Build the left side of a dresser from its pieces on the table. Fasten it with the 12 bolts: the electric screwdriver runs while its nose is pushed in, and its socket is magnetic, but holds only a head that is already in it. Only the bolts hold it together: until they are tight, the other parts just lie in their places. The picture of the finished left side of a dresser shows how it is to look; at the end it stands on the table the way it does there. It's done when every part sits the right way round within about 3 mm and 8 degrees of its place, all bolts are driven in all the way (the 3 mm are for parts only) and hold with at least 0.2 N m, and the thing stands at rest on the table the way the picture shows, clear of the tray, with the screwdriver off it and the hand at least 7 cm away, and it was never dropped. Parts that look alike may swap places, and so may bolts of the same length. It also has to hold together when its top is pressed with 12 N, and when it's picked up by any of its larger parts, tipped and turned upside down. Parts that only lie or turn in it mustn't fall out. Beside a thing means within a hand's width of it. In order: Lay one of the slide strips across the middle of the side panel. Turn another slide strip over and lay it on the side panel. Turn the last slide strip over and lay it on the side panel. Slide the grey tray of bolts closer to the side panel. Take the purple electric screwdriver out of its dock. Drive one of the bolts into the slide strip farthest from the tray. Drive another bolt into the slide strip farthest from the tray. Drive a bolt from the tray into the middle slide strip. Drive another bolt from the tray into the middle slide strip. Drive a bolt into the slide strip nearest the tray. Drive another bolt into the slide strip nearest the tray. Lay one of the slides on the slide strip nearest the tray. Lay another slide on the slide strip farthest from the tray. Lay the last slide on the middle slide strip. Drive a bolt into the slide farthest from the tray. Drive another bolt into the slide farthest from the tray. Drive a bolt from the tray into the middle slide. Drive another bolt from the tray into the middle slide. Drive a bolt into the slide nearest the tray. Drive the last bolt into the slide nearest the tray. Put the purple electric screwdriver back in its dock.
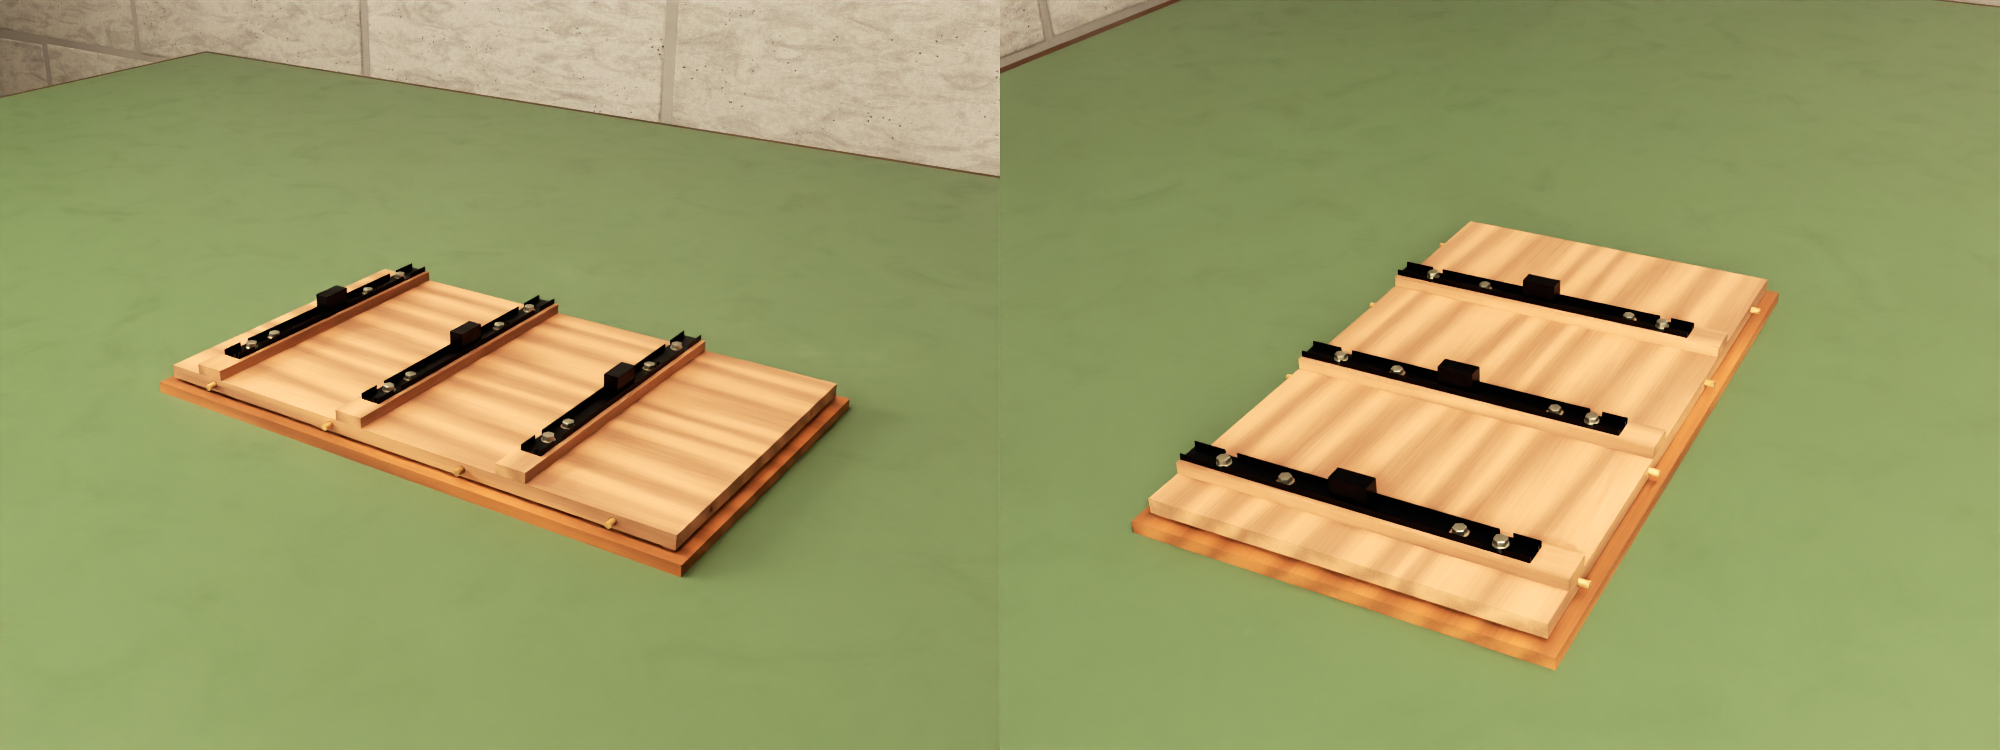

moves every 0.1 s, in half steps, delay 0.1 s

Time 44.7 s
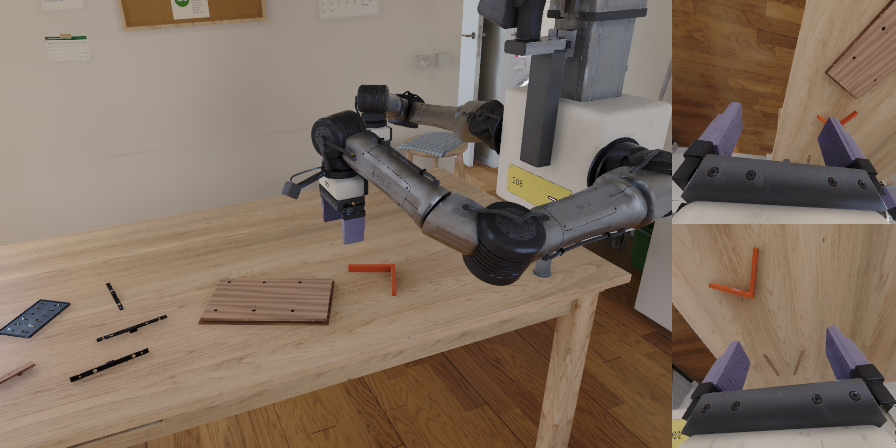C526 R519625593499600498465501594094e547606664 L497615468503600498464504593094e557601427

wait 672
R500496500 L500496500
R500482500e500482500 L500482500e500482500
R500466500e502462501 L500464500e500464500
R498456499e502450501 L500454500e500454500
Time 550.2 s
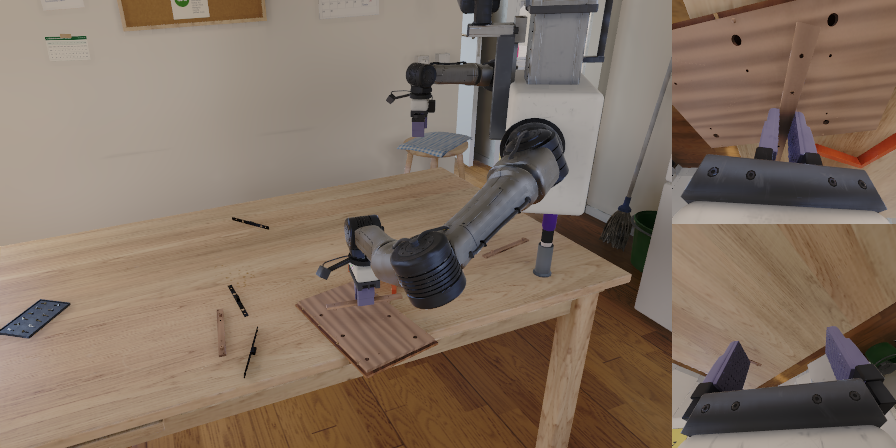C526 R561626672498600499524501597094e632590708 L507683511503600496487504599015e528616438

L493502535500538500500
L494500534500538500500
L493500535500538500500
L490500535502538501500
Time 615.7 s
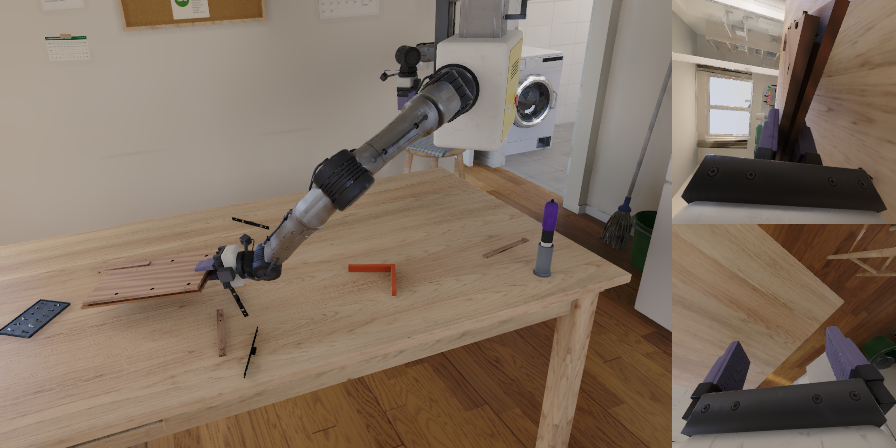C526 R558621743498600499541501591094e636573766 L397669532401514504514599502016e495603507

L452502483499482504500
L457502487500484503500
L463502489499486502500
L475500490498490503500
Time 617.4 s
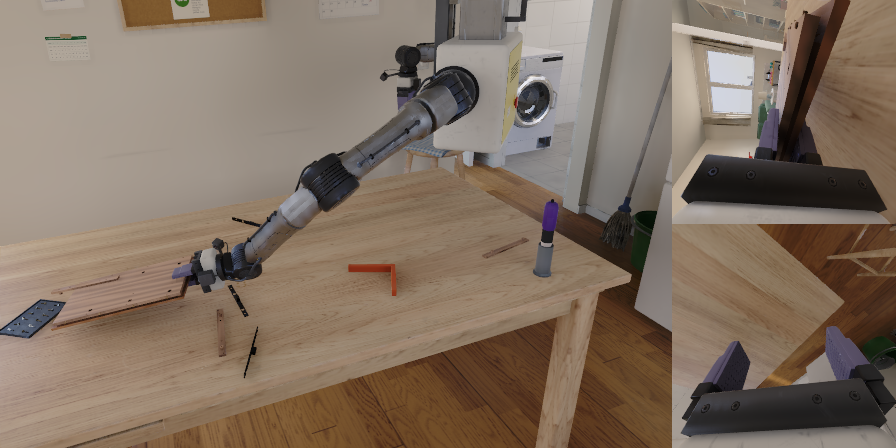C526 R558621743498600499541501591094e636574766 L386671528402514488514599501016e489607515

hold
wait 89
L500498500
L501502496
L503510492
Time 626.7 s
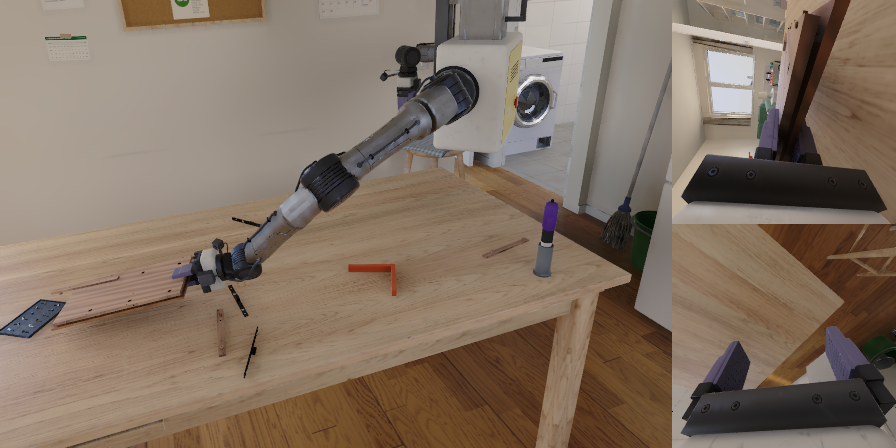C526 R559621743498600499541501591094e636574766 L386671527402514488514599501016e489607516

L506518489
L506524492
L504522495499500504500
L500520500
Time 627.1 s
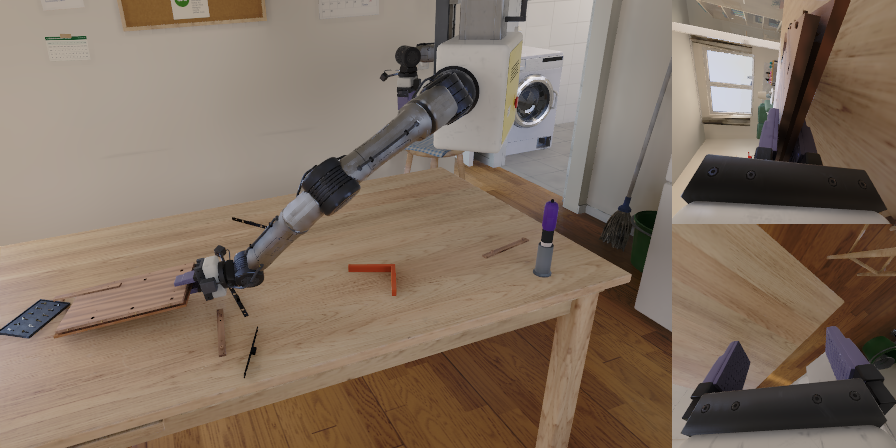C526 R559621743498600499541501591094e636574766 L388676526402514488514599501016e489610517

L498514499
L498508499
L502502497
L511500499
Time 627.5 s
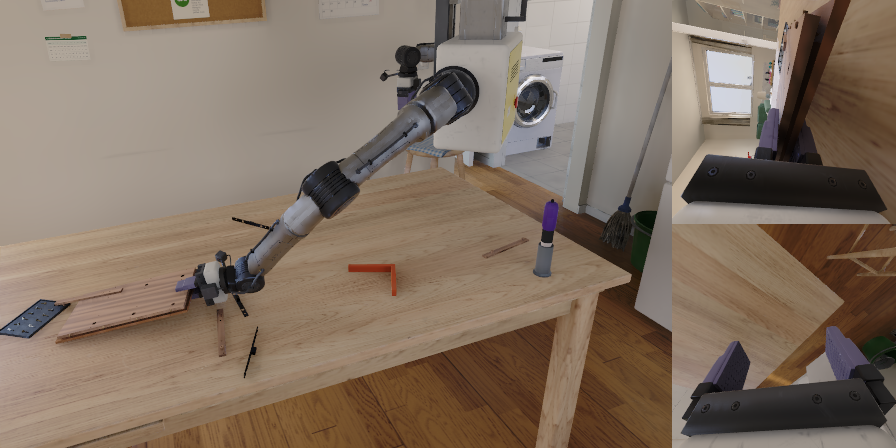C526 R558621743498600499541501591094e636574766 L388679526402513488514599501016e489613519

L526498500
L540498504
L556500506
L550498504
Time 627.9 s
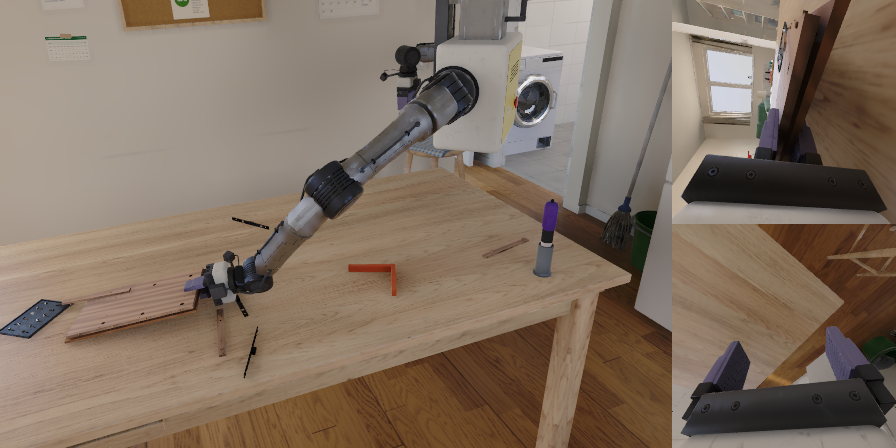C526 R559621743498600499541501591094e636574766 L396680526402513488513599501016e492610513

L529496502
L512496501
L497496500
L491496498
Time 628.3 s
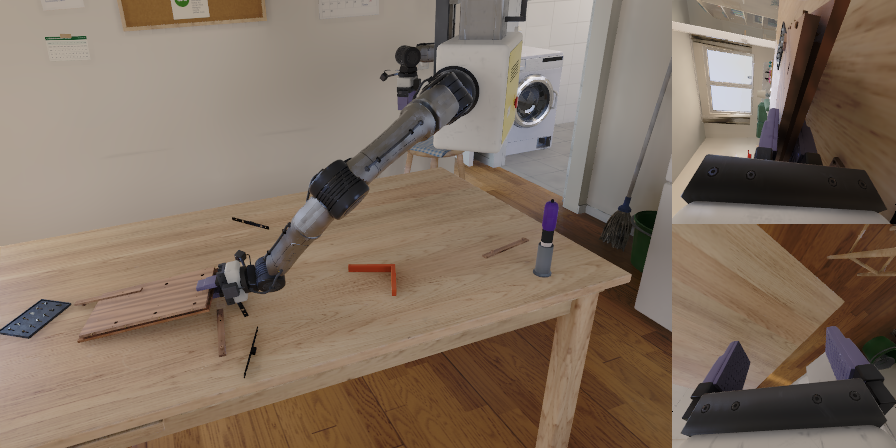C526 R559621743498600499541501591094e636574766 L400680527402513488513599501016e494609511

hold
L499496502
L506496502
L513496503
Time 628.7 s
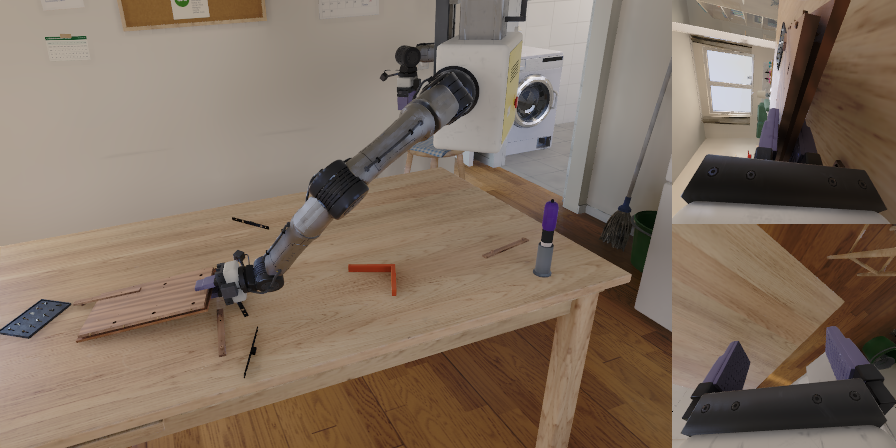C526 R559621743498600499541501591094e636574766 L400680527402514488514599501016e494609511

L524496501
L536496503
L549494502
L550496504
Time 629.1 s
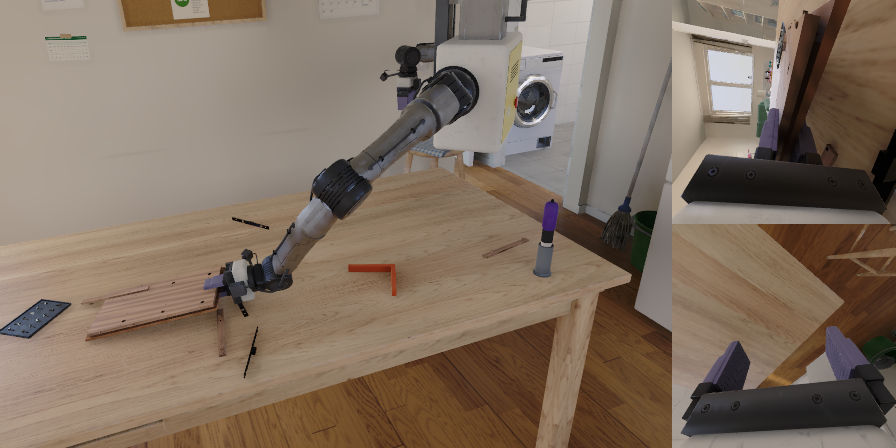C526 R558621743498600499541501591094e636574766 L408679528402513488513599501016e496607507

L540498504
L525498504
L504496501
L490496497
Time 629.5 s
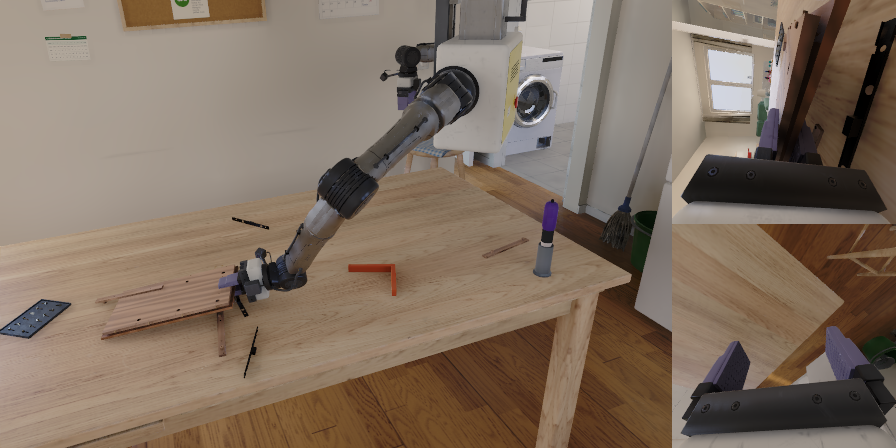C526 R559621743498600499541501591094e636574766 L414679528402514488514599501016e498606505

hold
L494494498
L501496498
L507496501
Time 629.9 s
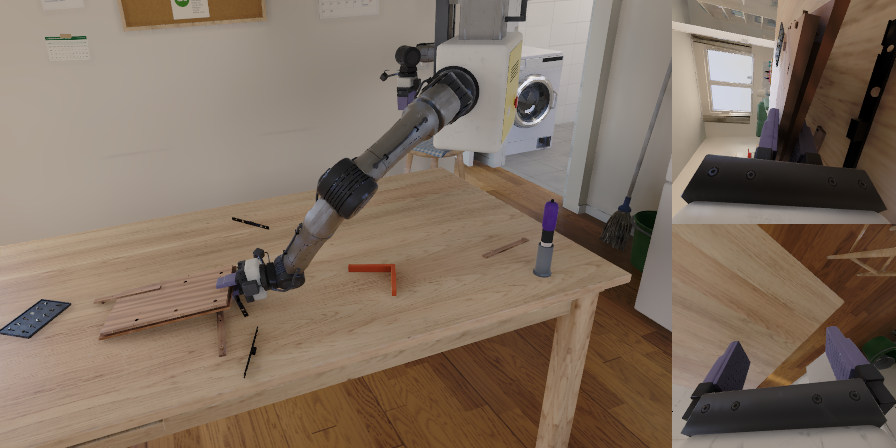C526 R559621743498600499541501591094e636574766 L412679528402514488514599501016e498606505

L516496502
L529498502
L542498502e509488489
L549498502
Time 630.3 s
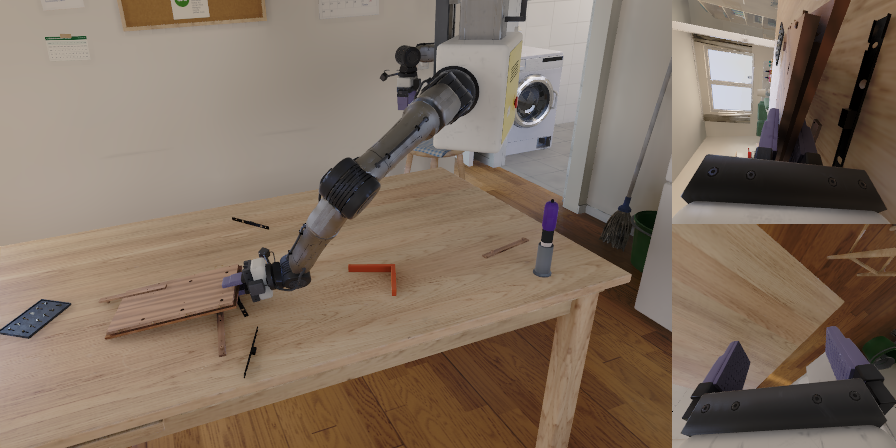C526 R559621743498600499541501591094e636574766 L419679528402513488513599501016e500605503

L546496503
L539498502
L516498502
L497498500
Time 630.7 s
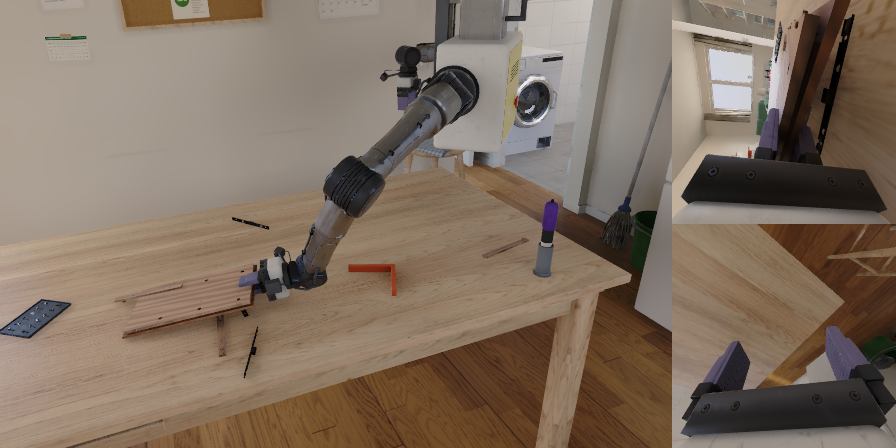C526 R559621743498600499541501591094e636574766 L427679529402514488514599501016e502604501

L489496501
L492496501
hold
L503496500
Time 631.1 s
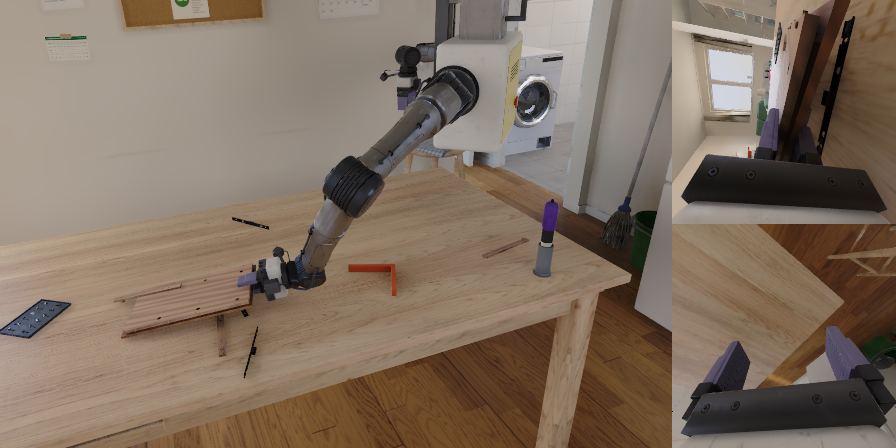C526 R559621743498600499541501591094e636574766 L425679529402514488514599501016e501604501

L510496500
L521496499
L537494501
L548494504
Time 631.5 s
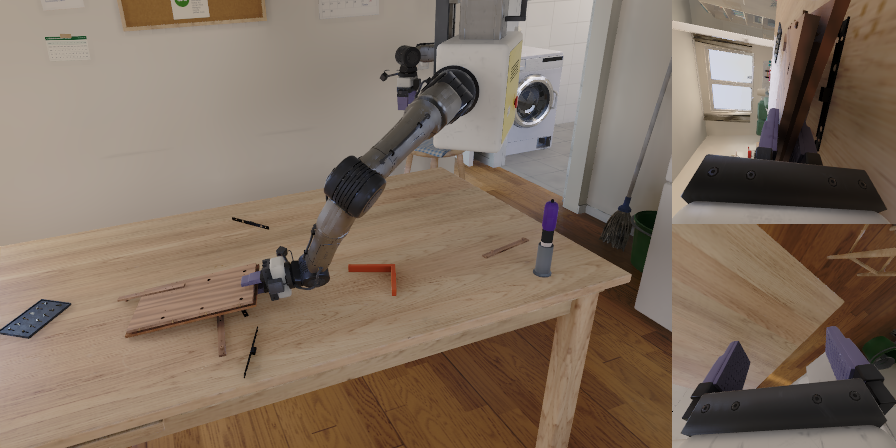C526 R558621743498600499541501591094e636574766 L430679529402513488513599501016e503603500

L551496509
L544498509
L525500504
L506498499
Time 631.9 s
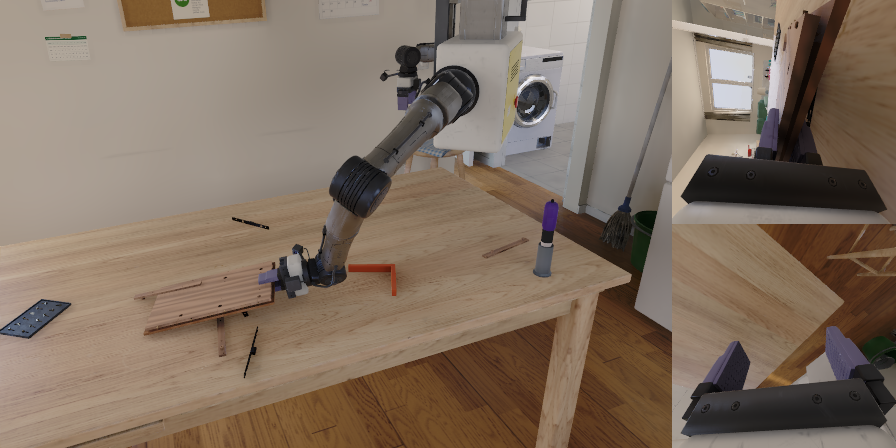C526 R559621743498600499541501591094e636574766 L439679531402513488513599501016e505603498

L494492498
L491486498
L494480498
L498474499
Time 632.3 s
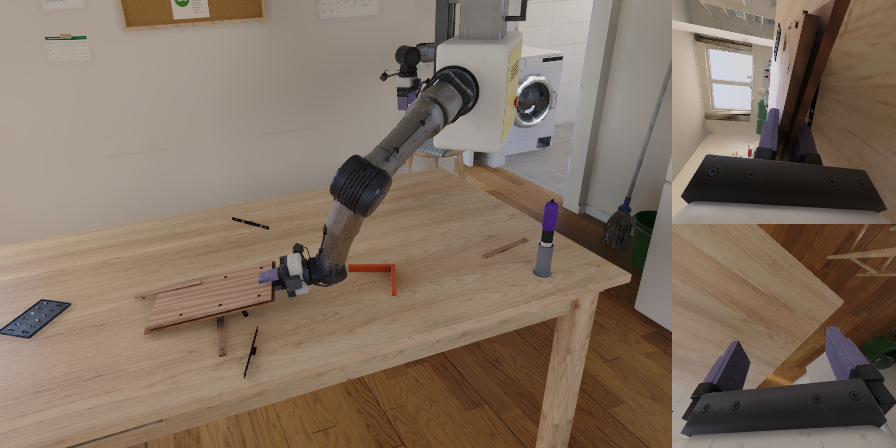C526 R558621743498600499541501591094e636574766 L438677531402514488514599501016e505602497

L498462499
L497454500
L496458499
L497470498
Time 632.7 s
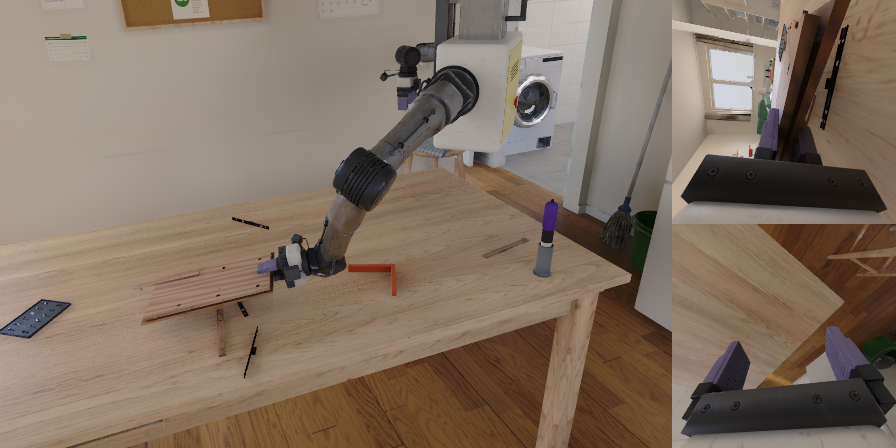C526 R558621743498600499541501591094e636574766 L438669530402514488514599501016e508597494

L498484499
hold
L499496502
hold
hold
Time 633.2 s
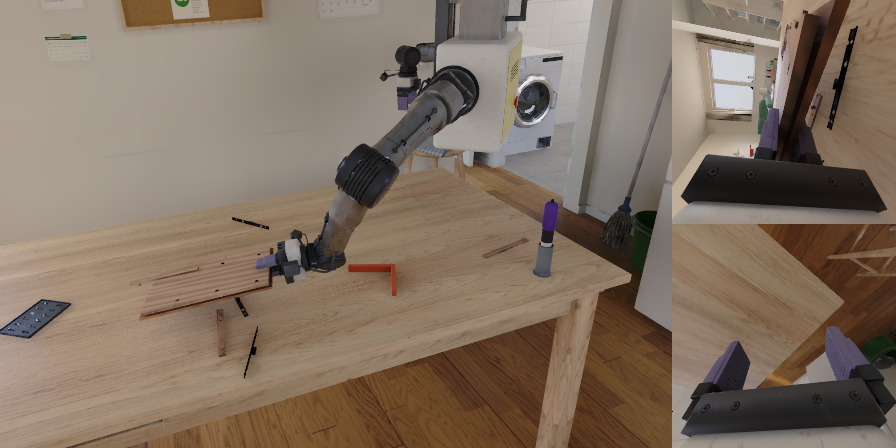C526 R558621743498600499541501591094e636574766 L438668530402513488513599501016e508595493

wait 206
L497496498
L491498495
L482498494
L466498491
L454500487499500504500
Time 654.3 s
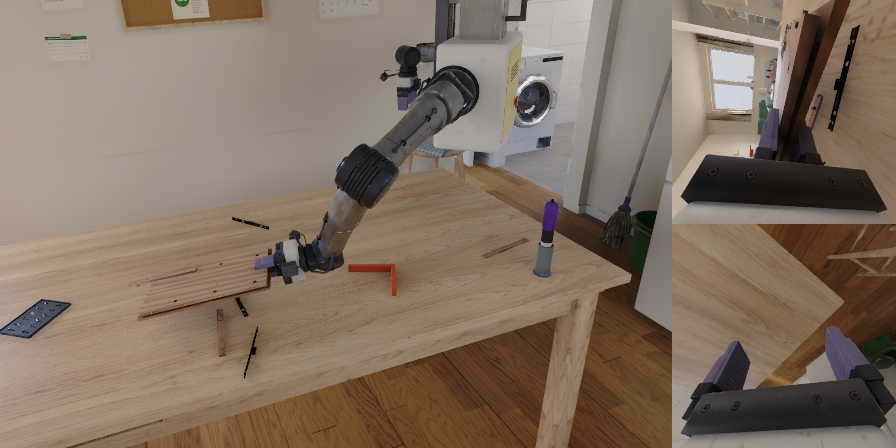C526 R559621743498600499541501591094e636574766 L436668530402514488514599501016e508596494

L444502481
L440504476
L438504475e481506518
L437502476
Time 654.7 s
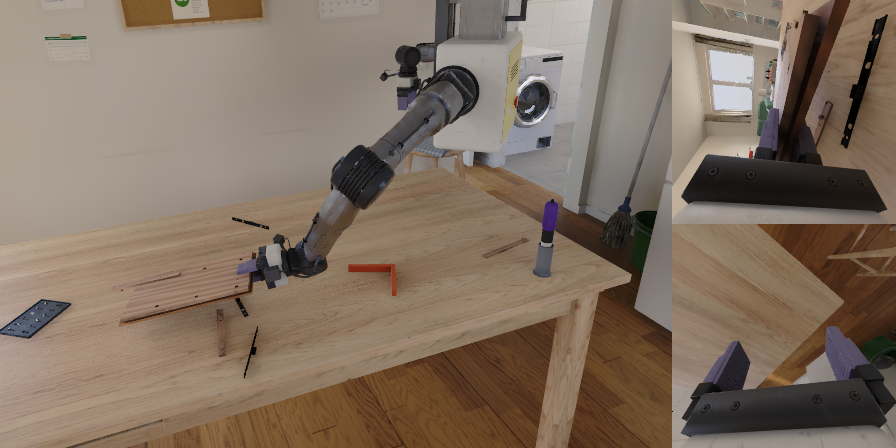C526 R559621743498600499541501591094e636574766 L424669525402514488514599501016e504597496

L436502478
L436504478499500504500
L439502478
L437502476
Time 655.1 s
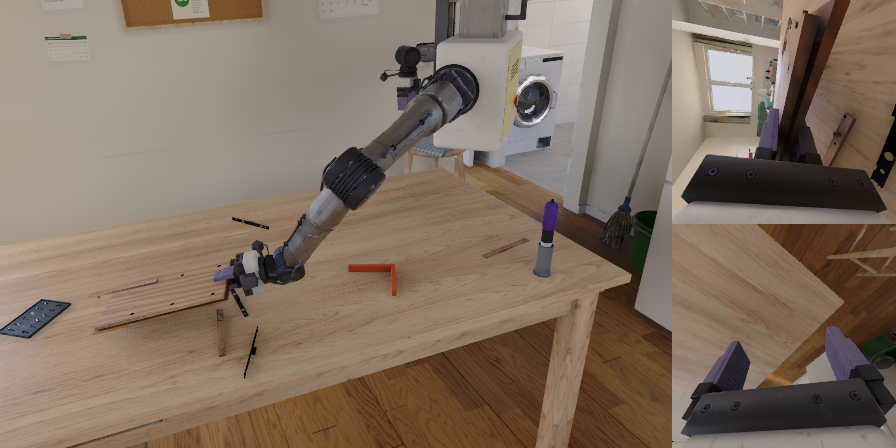C526 R559621743498600499541501591094e636573766 L410671521402515489515599500016e500600501

L437502476
L437500476499498504500
L436500475
L438498475
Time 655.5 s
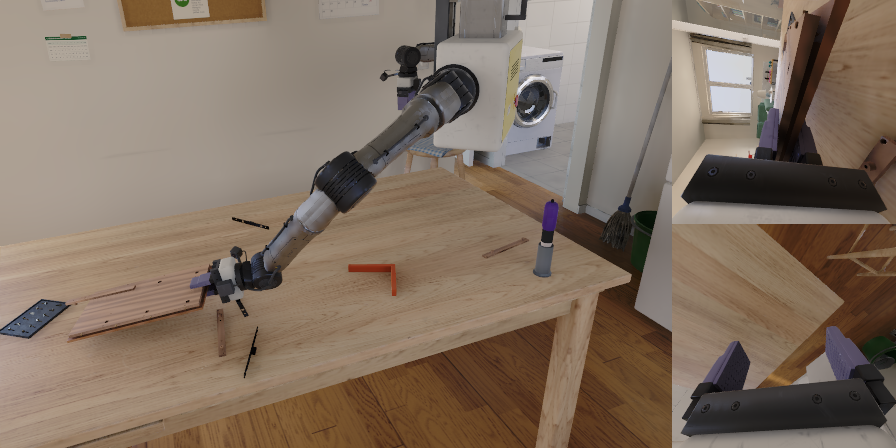C526 R559621743498600499541501591094e636573766 L396672516402515488515599500016e495605507

L444498477
L453498479
L467498484
L480496490
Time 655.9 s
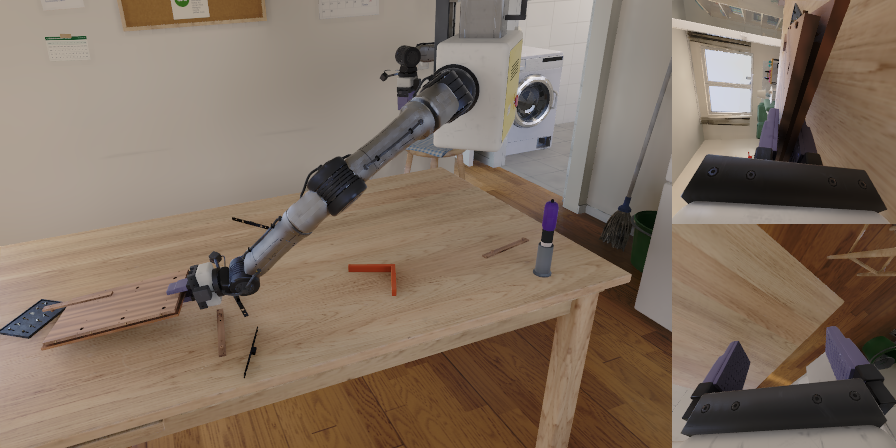C526 R559621743498600499541501591094e636573766 L385672511402515488515599500016e491609514

L492498497
hold
hold
L498496499
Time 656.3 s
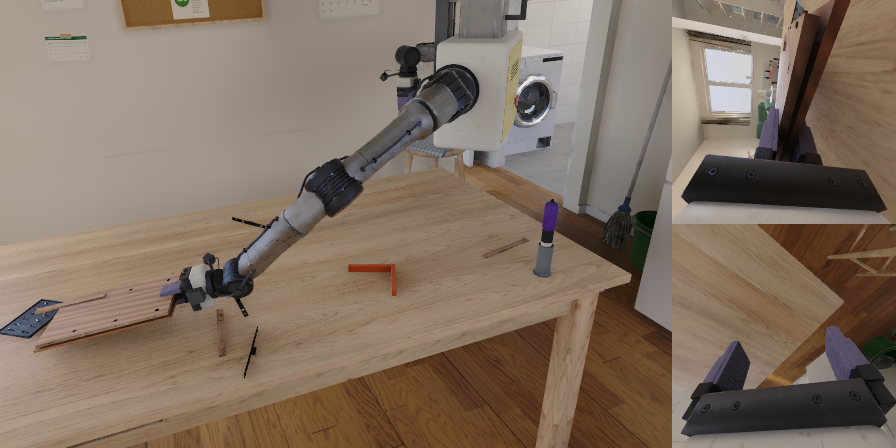C526 R559621743498600499541501591094e636573766 L384673511402515488515599500016e491610515

hold
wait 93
L499498502
L499504502
L499510502
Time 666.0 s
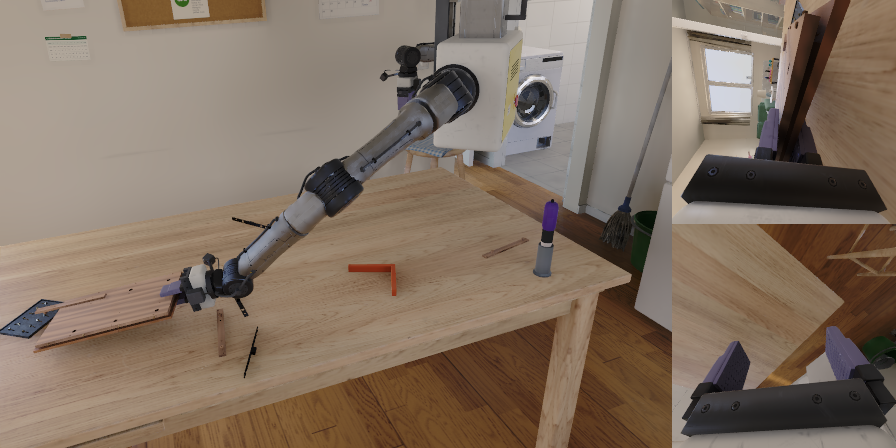C526 R559621743498600499541501591094e636573766 L384673511402515488515599500016e491611516

L500514500
L500514500
L500512500
L499510502
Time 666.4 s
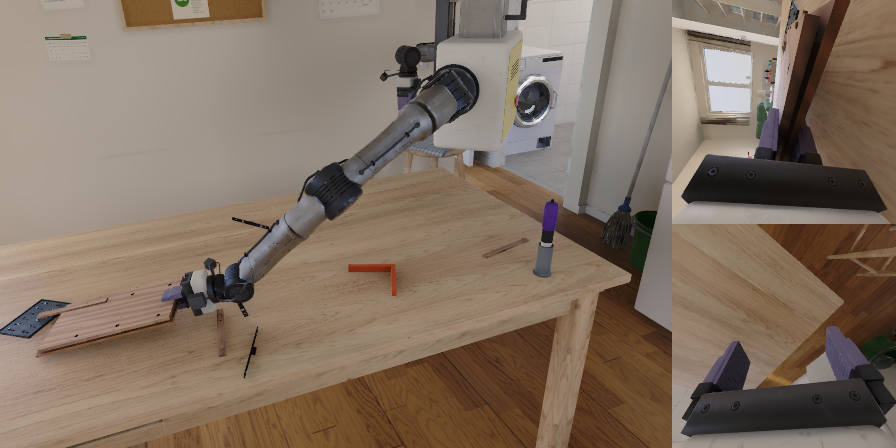C526 R559621743498600499541501591094e636573766 L384677511402515488515599500016e490614519

L497508500
L497506498
hold
L500498500500500503500
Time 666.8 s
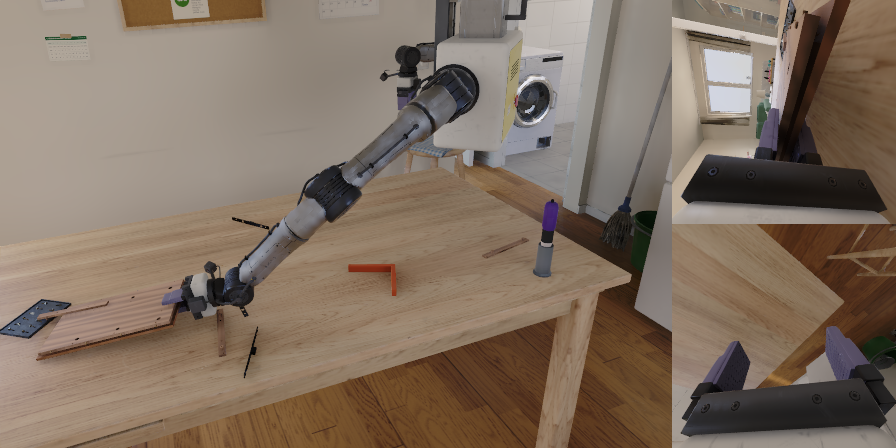C526 R559621743498600499541501591094e636573766 L384679511402514488514599500016e490616521

hold
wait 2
L500498500499500502500
hold
hold
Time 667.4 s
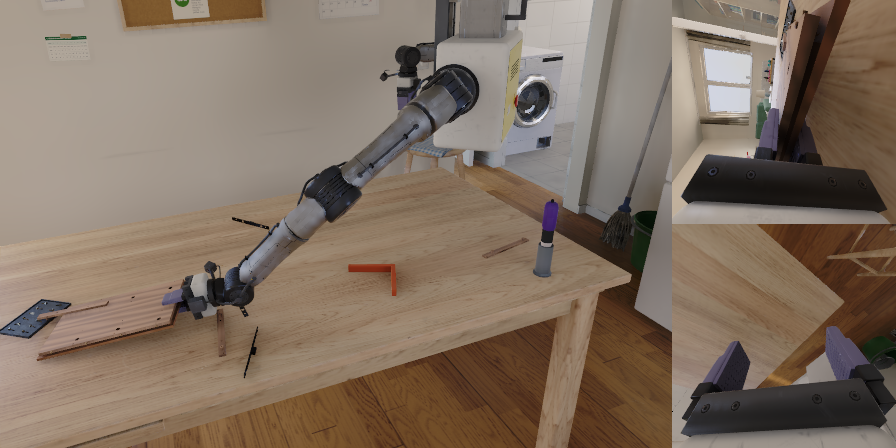C526 R558621743498600499541501591094e636573766 L384679511402515488515599501016e490616520

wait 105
L501496498
L507496498
L520498498
L534498499
L544498502e515474461
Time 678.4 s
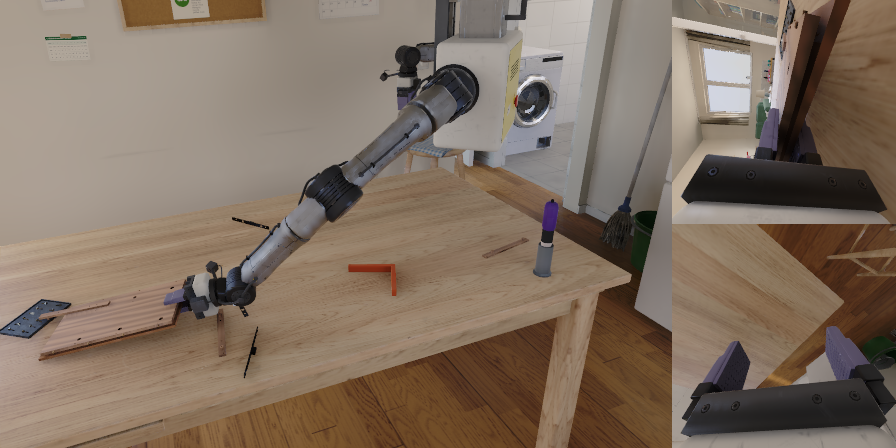C526 R558621743498600499541501591094e636573766 L386679511402515488515599501016e492613516

L549498502
L536498503
hold
L499498502
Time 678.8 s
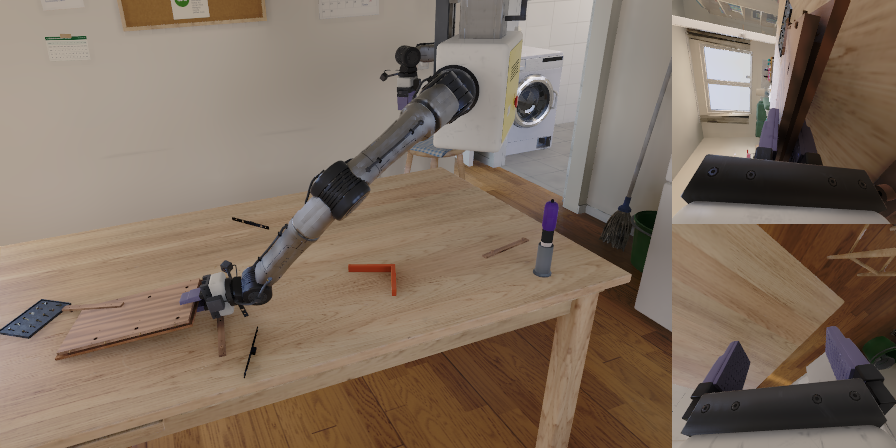C526 R559621743498600499541501591094e636574766 L395679511402515488515599501016e495610510

L489496501
L489498501
hold
L497498500
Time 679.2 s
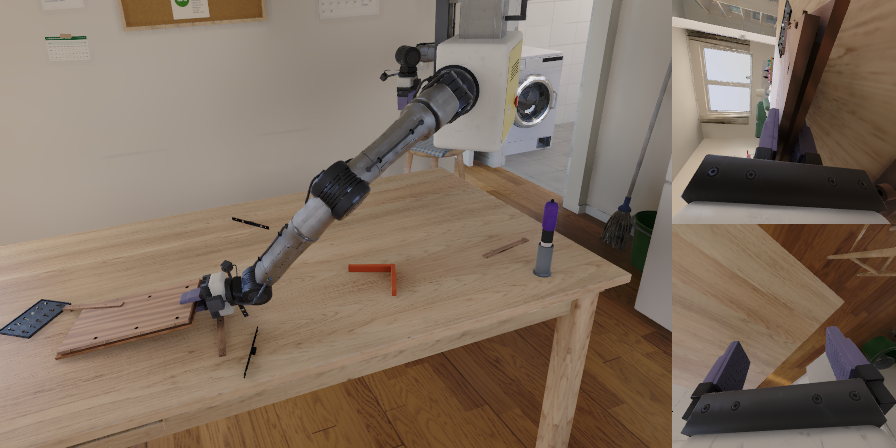C526 R558621743498600499541501591094e636574766 L394679512402515488515599501016e494610511

hold
hold
hold
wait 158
L501494498
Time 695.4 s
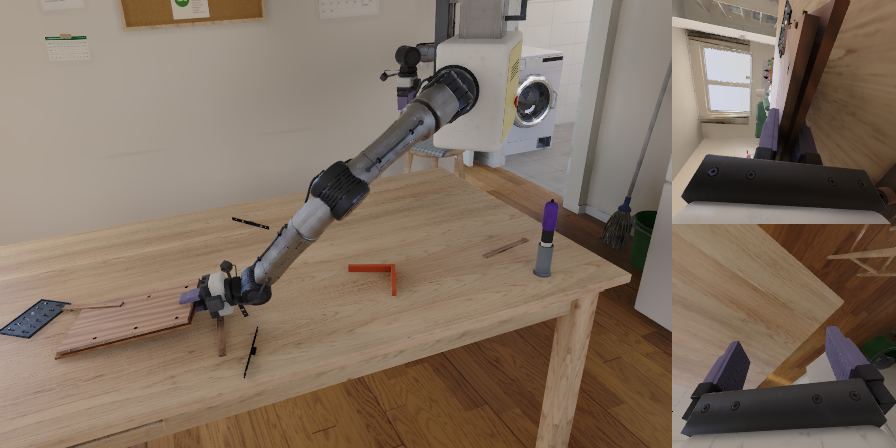C526 R558621743498600499541501591094e636574766 L394679512402515488515599501016e494610511

L502488501499500504500
L500484503
L496480505
L491480508
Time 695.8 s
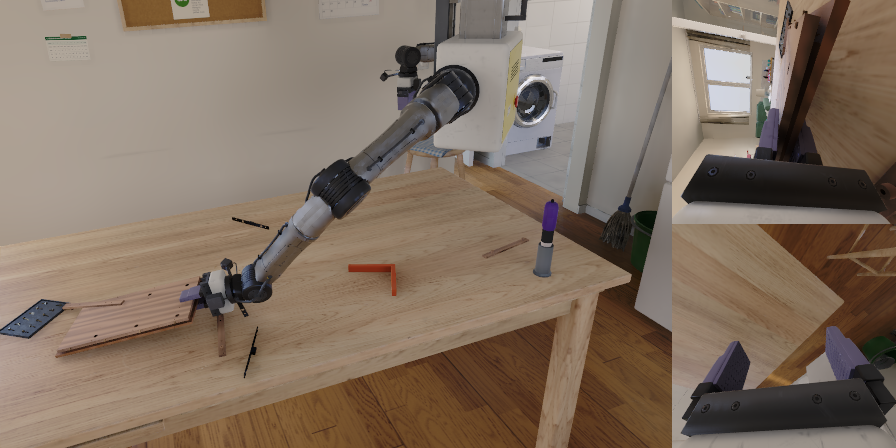C526 R559621743498600499541501591094e636574766 L394677512402515488515599501016e495608510

L483486512499500507500
L475490516
L474492518
L476492514
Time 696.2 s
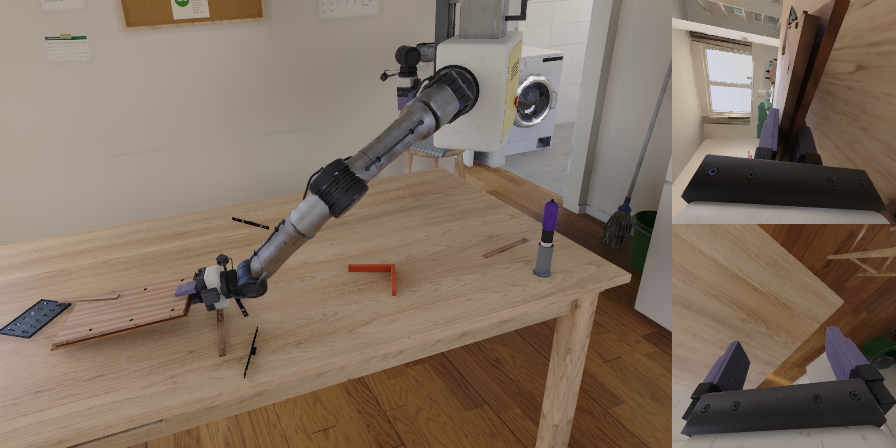C526 R559621743498600499541501591094e636574766 L390675515402514488514599501016e493609512

L481494508
L489496504
L495498504
hold
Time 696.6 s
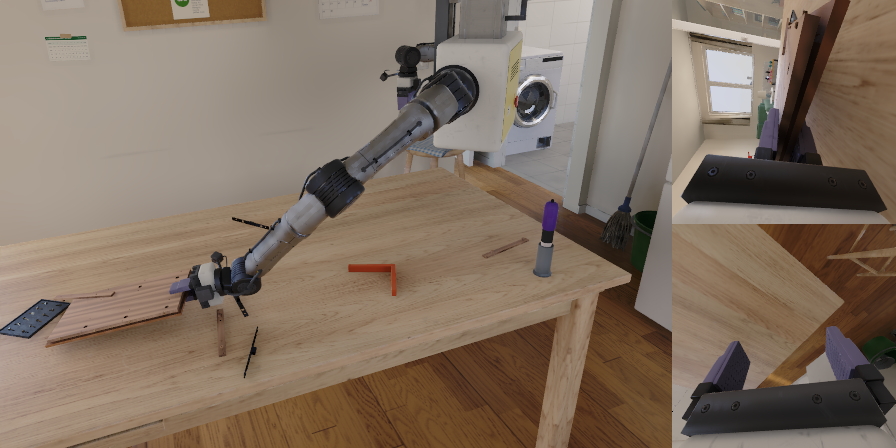C526 R559621743498600499541501591094e636574766 L387675517402514488514599501016e491610514

hold
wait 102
L498498499
L498502499
L498508499
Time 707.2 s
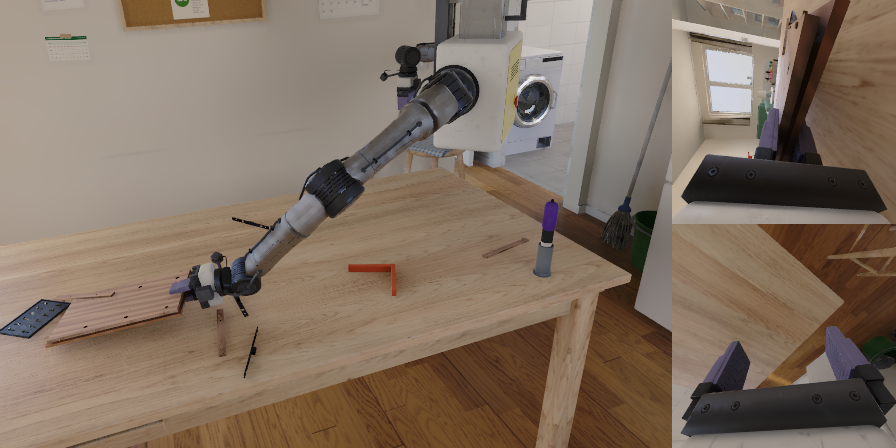C526 R559621743498600499541501591094e636574766 L387675517402514488514599501016e491611515

L498512499
L500512500
L501508498
L500504497
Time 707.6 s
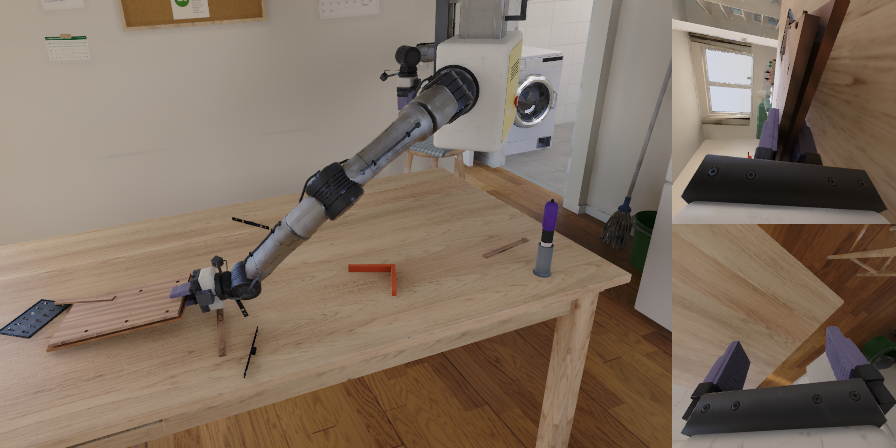C526 R559621743498600499541501591094e636574766 L387678517402514488514599501016e491613517

L498504499
L493502502
L490498503
L485496503
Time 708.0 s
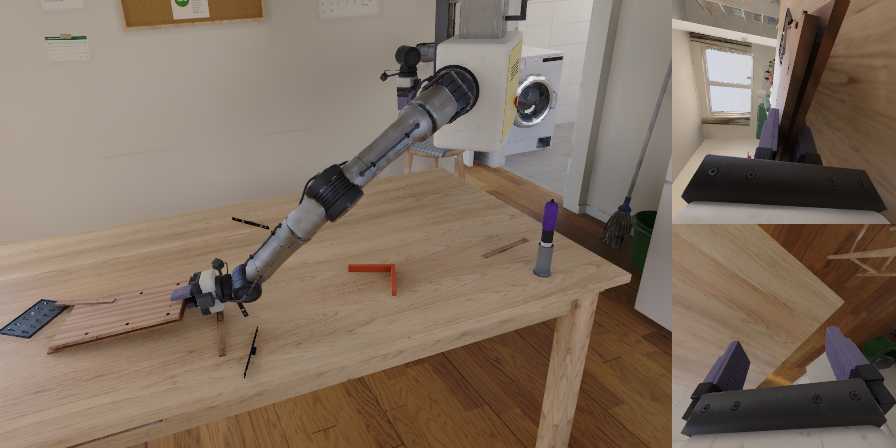C526 R559621743498600499541501591094e636574766 L387680516402513488513599501016e491615519

L485496503
L485496503
L485496503
L485496503
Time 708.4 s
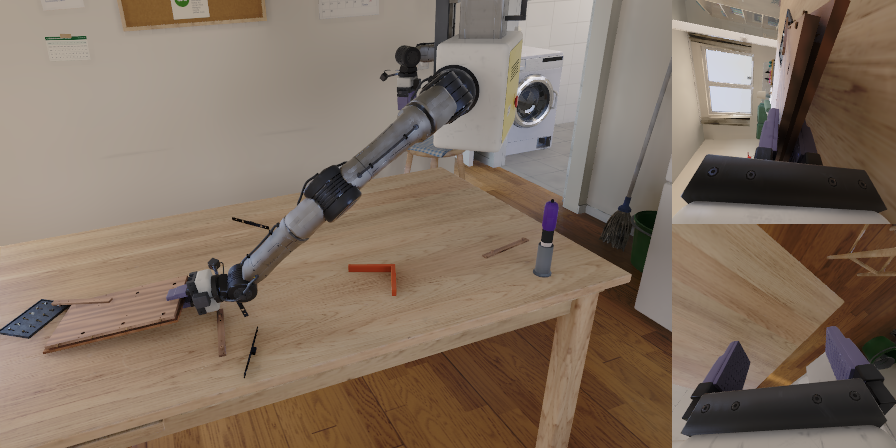C526 R559621743498600499541501591094e636574766 L384680517402513488514599501016e489616522

L486494502
L492490501
L496486499
L501480498
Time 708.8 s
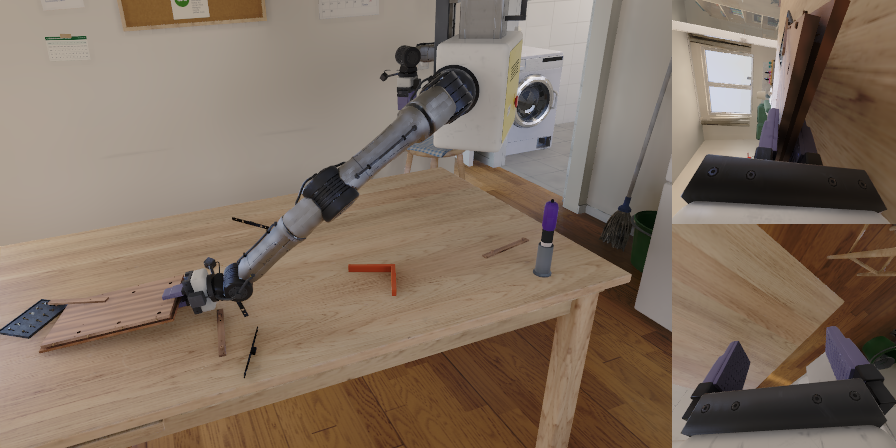C526 R559621743498600499541501591094e636574766 L382679518402514488514599501016e489616523

L506478499
L514484498
L522490497
L525494497
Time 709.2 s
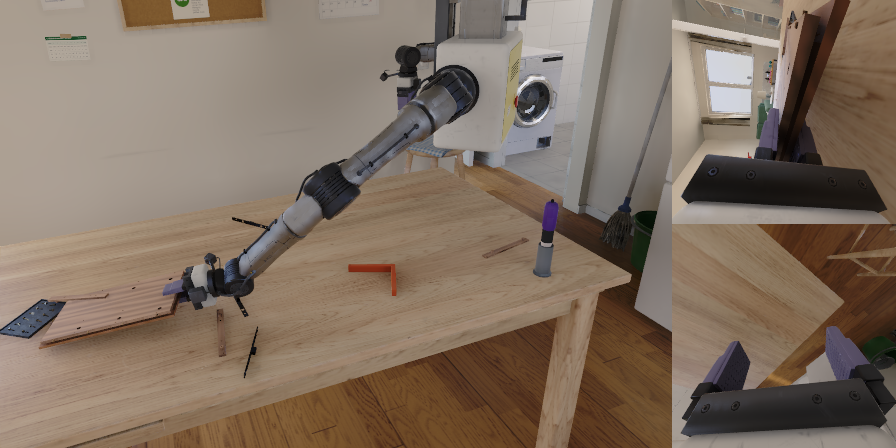C526 R558621743498600499541501591094e636574766 L384676517402514488514599501016e490612517

L518496496
L508496499
Le497492500
hold
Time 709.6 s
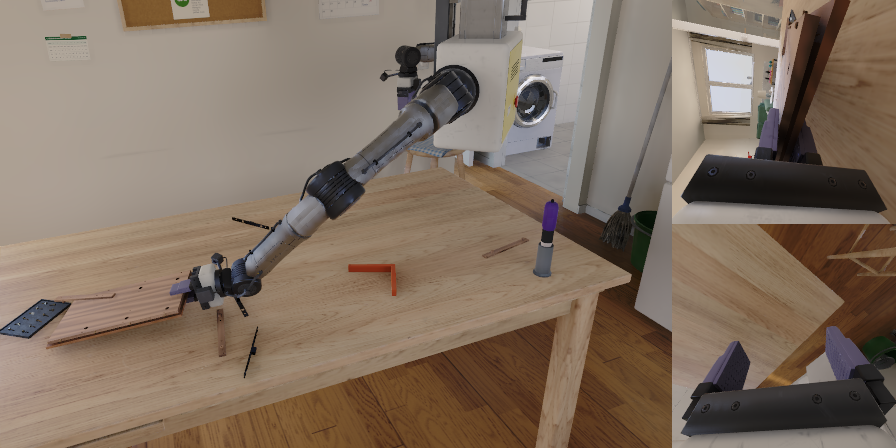C526 R559621743498600499541501591094e636574766 L387676517402514488514599501016e491611515

hold
hold
hold
hold
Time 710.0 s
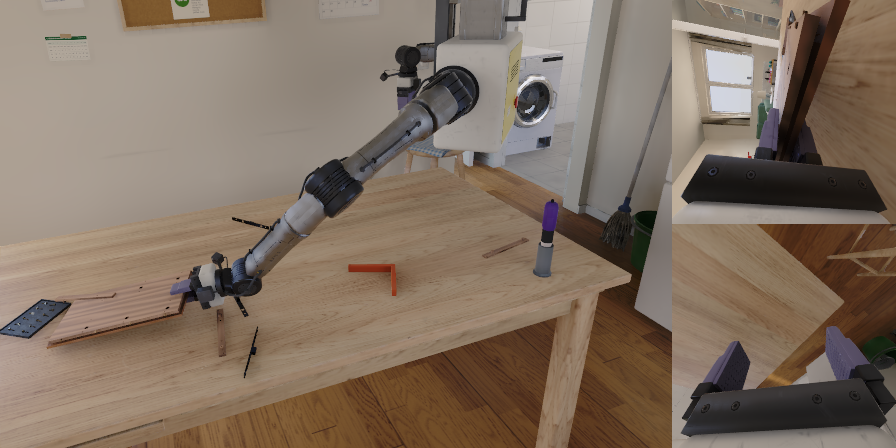C526 R559621743498600499541501591094e636574766 L387676517402514488514599501016e491610515

hold
L498496499
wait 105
L498498499
L498502499
L497506500
L497508500
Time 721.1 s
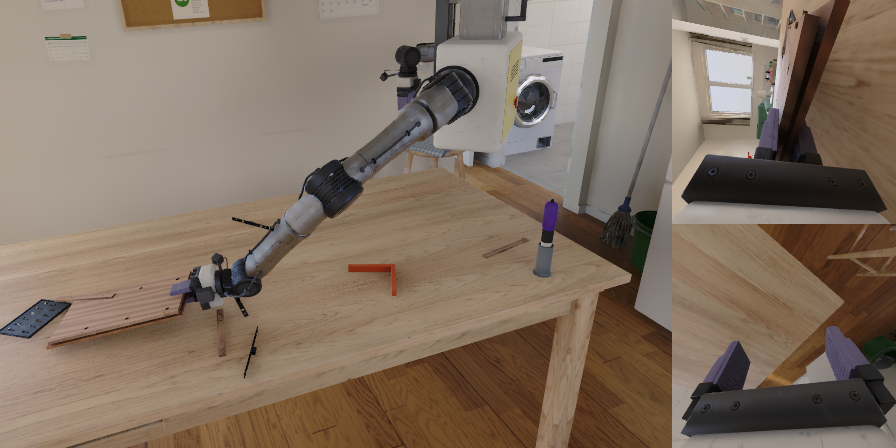C526 R559621743498600499541501591094e636574766 L387677517402514488514599501016e491611516

L499510502
L500508500
L502506501
L500504503
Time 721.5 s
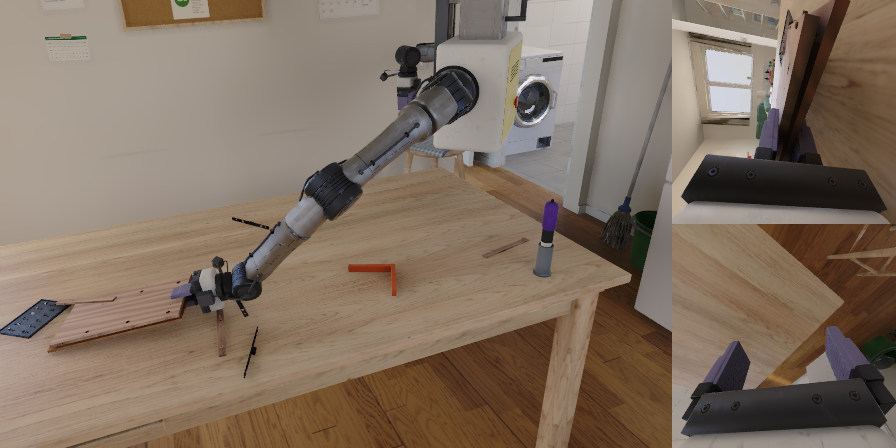C526 R559621743498600499541501591094e636574766 L387679517402514488514599501016e490613518

L501502508
L502500514
L502498520499500502500
L506498522499500502500
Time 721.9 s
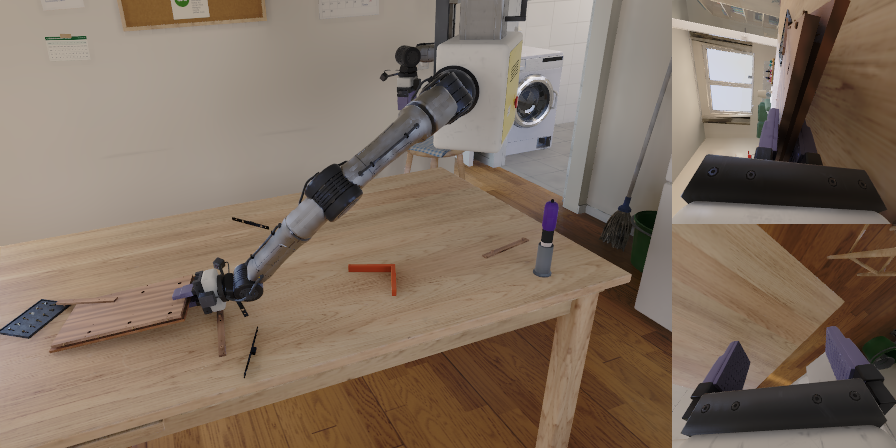C526 R558621743498600499541501591094e636574766 L388680519402513487513599501016e490614518

L504498524500500503500
L504498524
L503496522499502502500
L501496521499500502500
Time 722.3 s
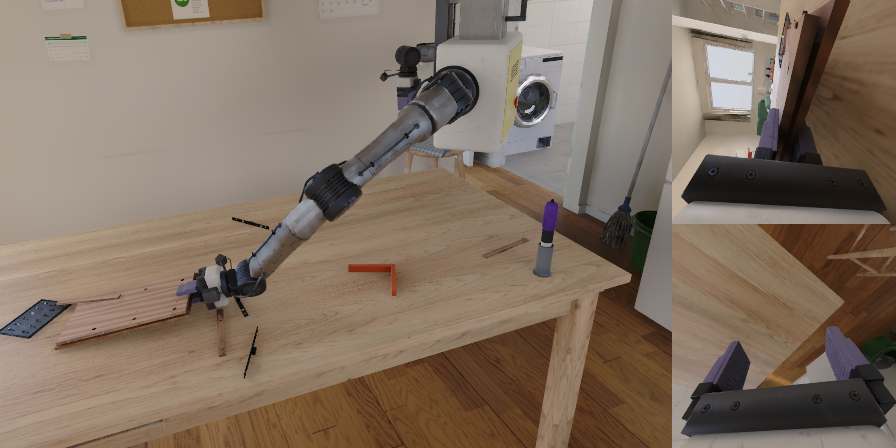C526 R558621743498600499541501591094e636574766 L389680524402513485513599501016e490614518

L500496523
L499496524
L499496524500502503500
L498496522500500503500
